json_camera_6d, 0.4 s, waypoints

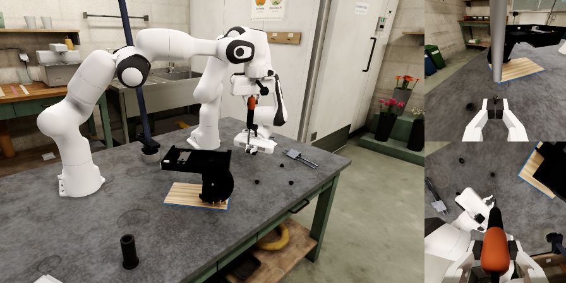R 170 -171 1089, -1 92 40, -94 13 -33, 34. L 175 44 1198, -49 48 -73, -87 -21 44, 2. Camera 649, 2 -91 -41
{"right": {"position": [0.170, -0.171, 1.089], "rotation": [0.351, 0.382, -0.855, -0.936, 0.129, -0.327], "gripper": 0.034}, "left": {"position": [0.175, 0.044, 1.198], "rotation": [-0.057, -0.848, -0.527, -0.872, -0.214, 0.439], "gripper": 0.002}}

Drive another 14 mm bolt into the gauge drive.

{"right": {"position": [0.171, -0.163, 1.095], "rotation": [0.352, 0.382, -0.855, -0.936, 0.130, -0.327], "gripper": 0.000}, "left": {"position": [0.175, 0.044, 1.198], "rotation": [-0.058, -0.848, -0.527, -0.872, -0.214, 0.439], "gripper": 0.000}}
